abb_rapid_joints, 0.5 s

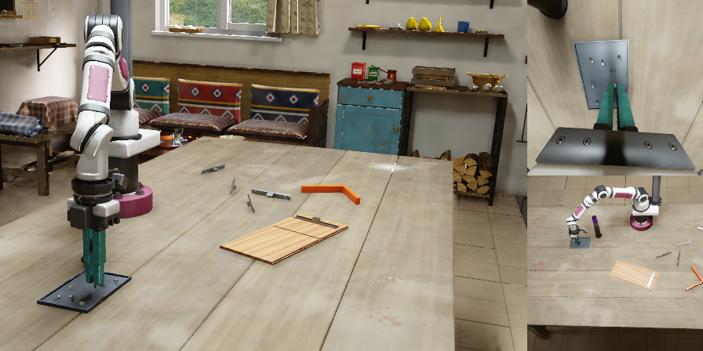R joints 65 55 76 -15 57 18, 208 -453 794, 1 -1 -100, 99 -15 1, 5. Camera 752 -1339 1242, -26 93 -25, 96 28 4
MoveAbsJ [65.3,55.2,75.6,-15.2,56.9,17.9], vmax, fine, tool0;
g_MoveTo 5.2;

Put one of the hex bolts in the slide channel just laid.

MoveAbsJ [55.6,43.1,94.2,-13.4,49.7,-3.2], vmax, fine, tool0;
g_MoveTo 0.2;
